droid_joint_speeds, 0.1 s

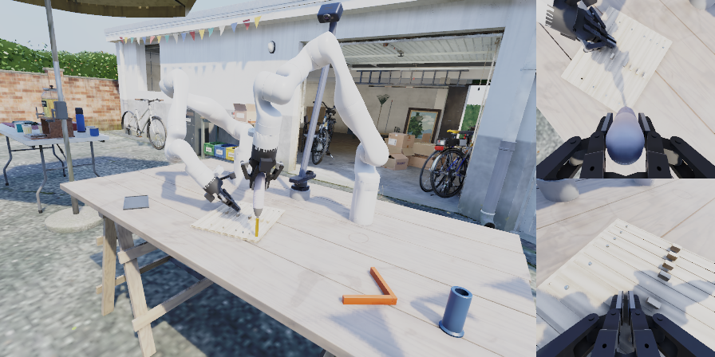R joints -10 60 -34 99 -13 51 135, 379 -78 36, -49 52 -70, 67 74 8, 6. L joints 38 37 39 86 -39 81 -38, 481 119 200, -23 -27 -94, -75 66 -1, 36. Camera 1170 656 466, -78 -57 -27, -60 80 6

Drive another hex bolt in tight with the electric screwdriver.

[0.00, 0.00, 0.00, 0.00, 0.00, 0.00, 0.00, 0.90, 0.00, 0.00, 0.00, 0.01, 0.00, -0.02, 0.01, 1.00]
